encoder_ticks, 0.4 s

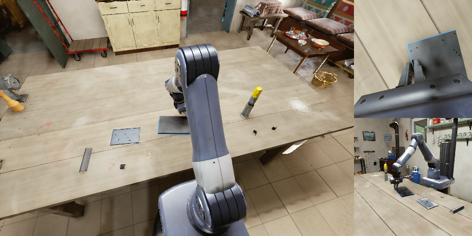R joints -1 51 80 -23 59 -61, 535 -68 28, -11 -34 -93, -97 26 2, 9. Torso joints 430. Base. Camera 15 134 689, 60 -16 -78, -25 -97 0
2039,2625,2956,1785,2714,1354,9,430,0,0,2048

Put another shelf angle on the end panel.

2039,2608,2956,1790,2729,1347,9,430,0,0,2048
